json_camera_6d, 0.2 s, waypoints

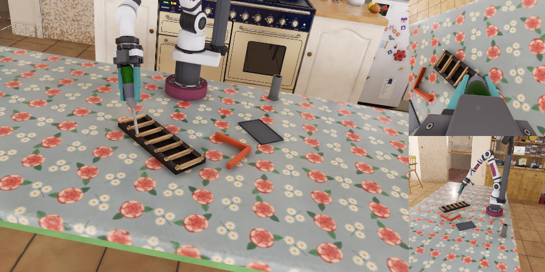R -223 -118 1130, 4 100 6, -94 1 33, 37. Camera 644, 12 -85 -51
{"arm": {"position": [-0.223, -0.118, 1.130], "rotation": [-0.329, 0.070, -0.942, -0.944, 0.015, 0.330], "gripper": 0.037}}

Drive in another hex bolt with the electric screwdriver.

{"arm": {"position": [-0.229, -0.121, 1.137], "rotation": [-0.344, 0.041, -0.938, -0.935, 0.075, 0.346], "gripper": 0.000}}
